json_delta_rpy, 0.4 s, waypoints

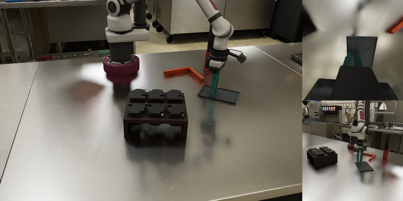R 347 311 23, 0 -1 -100, -74 67 -1, 10. Camera 1201 -133 531, -84 19 -51, 22 98 1

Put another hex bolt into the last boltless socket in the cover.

{"arm": {"position": {"x": -3.9, "y": 0.9, "z": -4.0}, "rotation": {"roll": 0.6, "pitch": -0.4, "yaw": -3.0}}}
